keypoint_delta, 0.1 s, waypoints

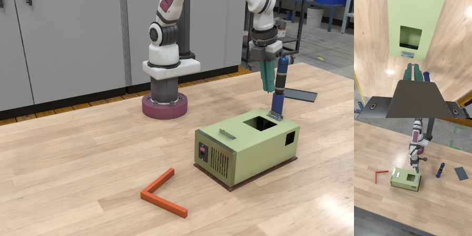R 259 379 974, 20 97 11, -65 5 76, 6. Camera 583, 0 44 90, 100 0 0

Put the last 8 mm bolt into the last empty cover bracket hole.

R472497469472507487480505477
